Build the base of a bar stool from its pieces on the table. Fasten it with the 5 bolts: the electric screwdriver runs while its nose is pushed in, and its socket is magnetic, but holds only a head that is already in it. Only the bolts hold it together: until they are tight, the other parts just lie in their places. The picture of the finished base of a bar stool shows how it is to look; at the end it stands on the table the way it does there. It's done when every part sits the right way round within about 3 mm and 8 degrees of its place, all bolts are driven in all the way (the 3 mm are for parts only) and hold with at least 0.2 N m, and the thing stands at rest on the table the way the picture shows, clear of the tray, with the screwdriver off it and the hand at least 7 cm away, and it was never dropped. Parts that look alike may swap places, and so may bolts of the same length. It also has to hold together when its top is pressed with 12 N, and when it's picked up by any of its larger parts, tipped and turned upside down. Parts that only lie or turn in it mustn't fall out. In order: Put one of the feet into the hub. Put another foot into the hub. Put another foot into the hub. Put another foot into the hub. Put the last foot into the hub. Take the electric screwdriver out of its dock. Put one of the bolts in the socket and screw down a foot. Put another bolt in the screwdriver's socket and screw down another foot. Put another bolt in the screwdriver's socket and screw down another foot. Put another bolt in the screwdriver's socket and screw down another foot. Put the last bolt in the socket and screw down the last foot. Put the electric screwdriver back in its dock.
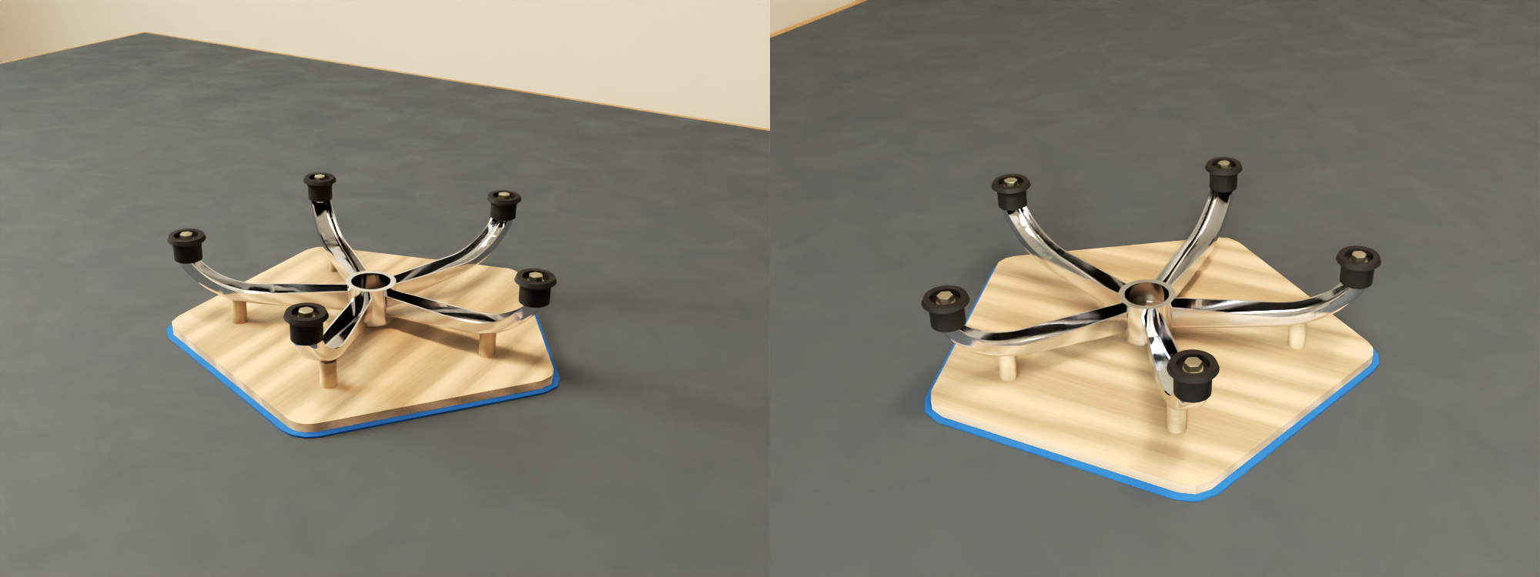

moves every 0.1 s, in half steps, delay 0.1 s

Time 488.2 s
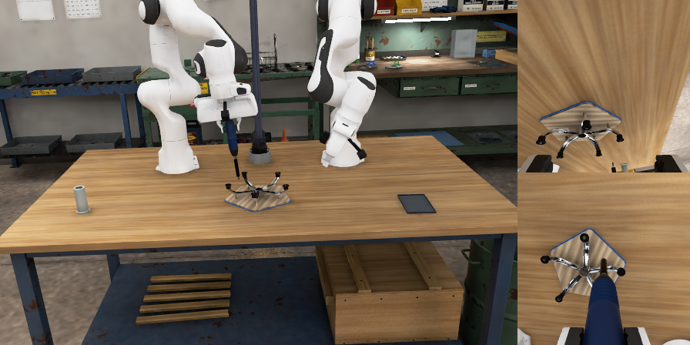C521 R468614651507600500400507500031e410519746 L551642641459591500475489404080e578522731

R483528538501500511500 L592490535495518466500
R492532522 L593490536496518468500
R498528511502498501500 L589490538498516469500
R502516504 L585492537497514473500
R500506500502500501500 L579492532497512476500
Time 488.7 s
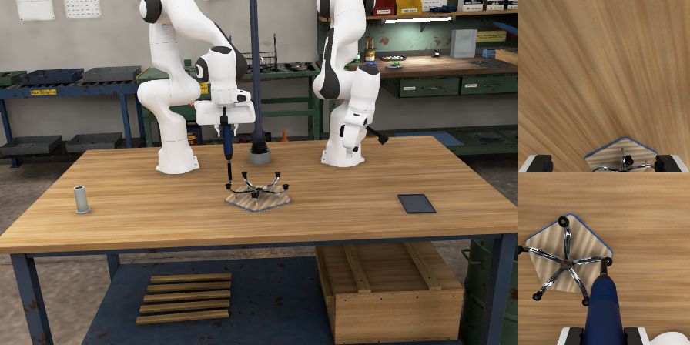C521 R465621658500600500400500499031e410519751 L574639651486599500458494409080e580519744

L570492527499510480500
L558490522500508484500
L544492517501506490500
L529494509
L517498505
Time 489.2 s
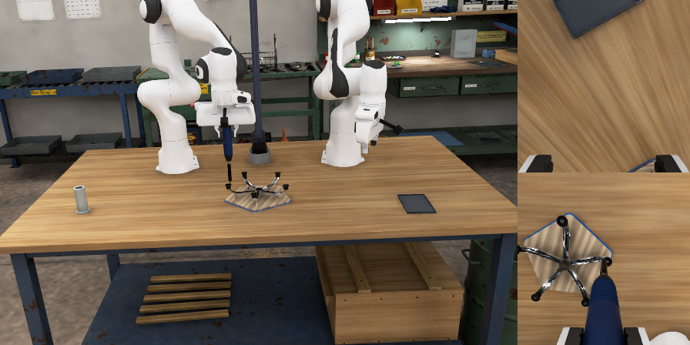C521 R465621658500600501400500499031e410519750 L589637657499600500451499413080e580518753

L507498501500500497500
hold
L500500500
hold
hold
hold
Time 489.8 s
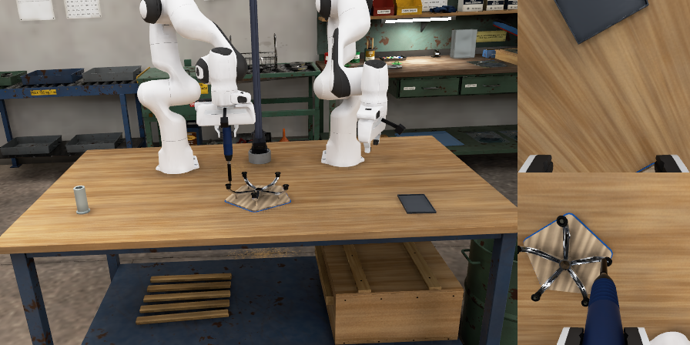C521 R465621658500600501400500499031e410519750 L590637657500600500451500413080e580518754

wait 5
R499498504
R495498509
R492500512
R492500509
R493502508
R495502506
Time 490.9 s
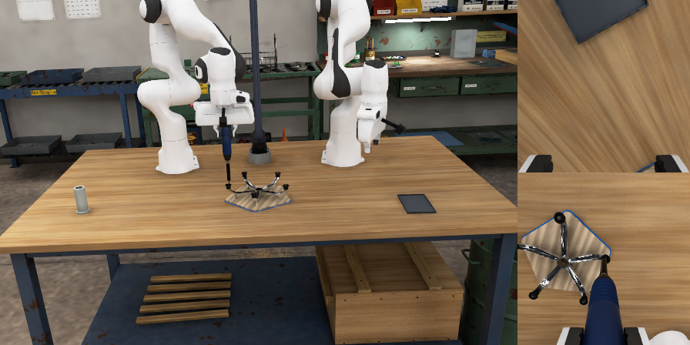C521 R464622660500600501400500499031e409519753 L590637657500600500451500413080e580518754

R497504503
R497506500
R498508499
R498508499
R500508500
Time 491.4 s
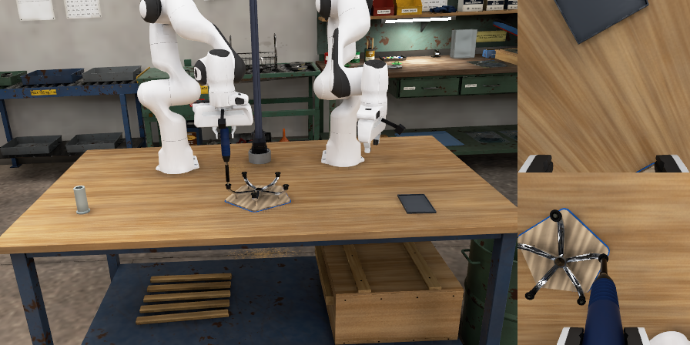C521 R463623661500600501400500499031e409519753 L590637657500600500451500413080e580518754

R499506502
hold
hold
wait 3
R500502500
R500496503
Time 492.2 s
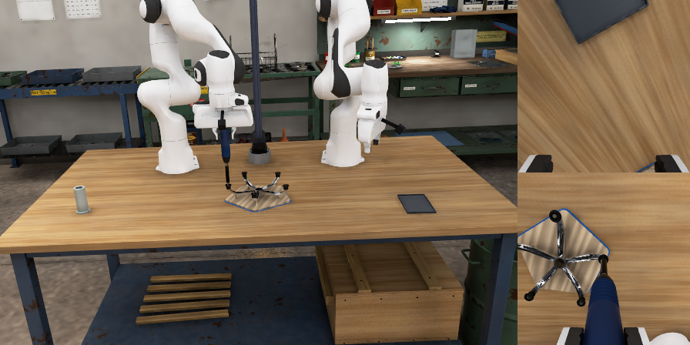C521 R463624661500600501400500499031e409519752 L590637657500600500451500413080e580518754

R500492503
hold
hold
R500502500
R500506500
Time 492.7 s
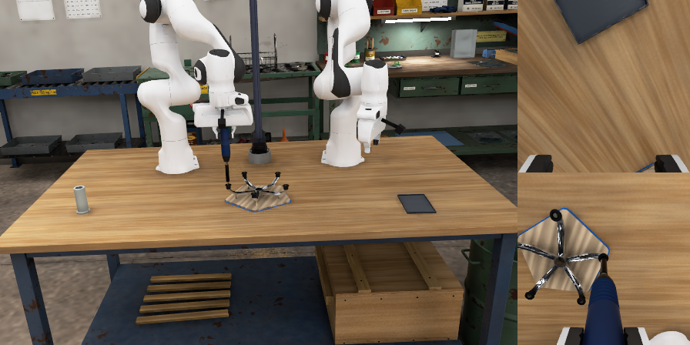C521 R463623661500600501400500499031e409519753 L590637657500600500451500413080e580518754

R500506497
R500504497
hold
R500502500
hold
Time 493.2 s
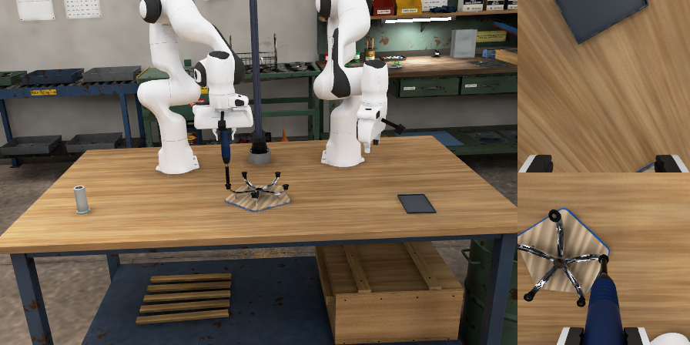C521 R463625661500600501400500499031e409519752 L590637657500600500451500413080e580518754

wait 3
R502498501
R502500501
R502502501
R502504501
R502506501
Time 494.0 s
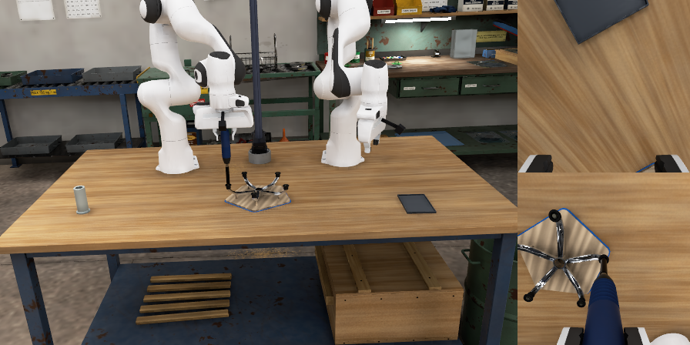C521 R463625661500600501400500499031e409519752 L590637657500600500451500413080e580518754

R500504500
hold
hold
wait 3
R500504500
R499506502
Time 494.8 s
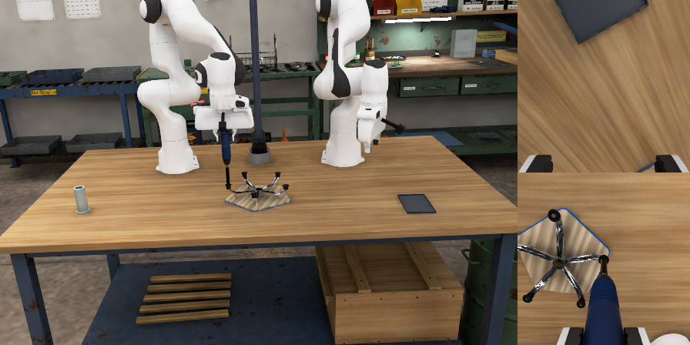C521 R463626661499600501400499499031e410519751 L590637657500600500451500413080e580518754

R499508502
R499508502
hold
R499508502
hold
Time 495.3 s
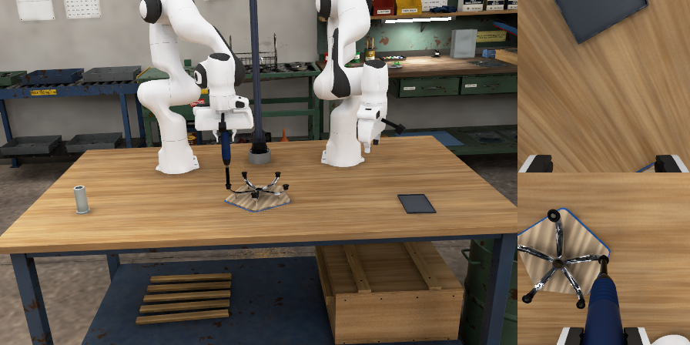C521 R463626661500600501400500499031e410519751 L590637657500600500451500413080e580518754

hold
hold
hold
hold
hold
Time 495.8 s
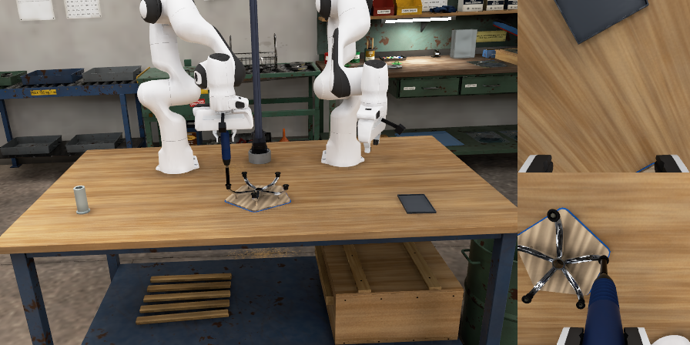C521 R463627661500600501400500499031e410519751 L590637657500600500451500413080e580518754

R500508500
hold
R500508500
R499508502
hold
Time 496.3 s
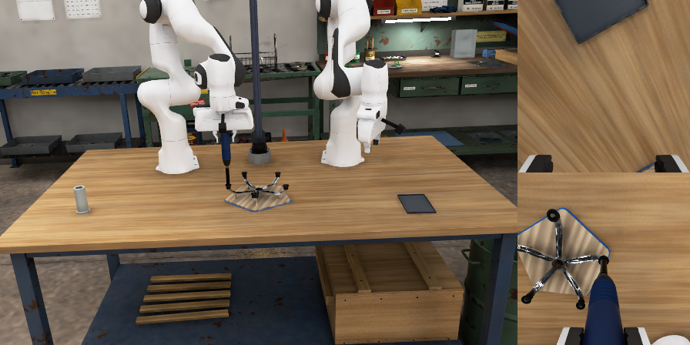C521 R463627661500600501400500499031e410519751 L590637657500600500451500413080e580518754

R499508502
hold
R500508500
R500508500
R499510502
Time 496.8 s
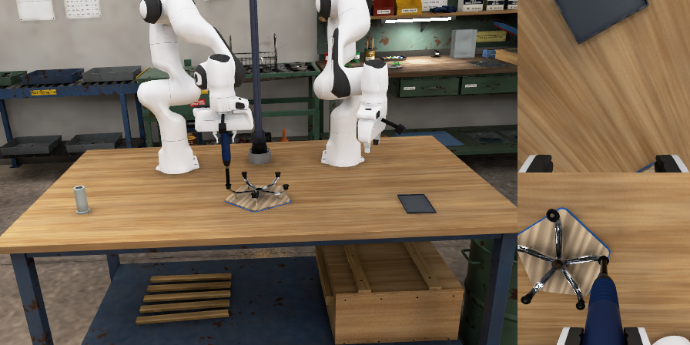C521 R463627661500600501400500499031e410519750 L590637657500600500451500413080e580518754

hold
hold
hold
R500508500
R500510500
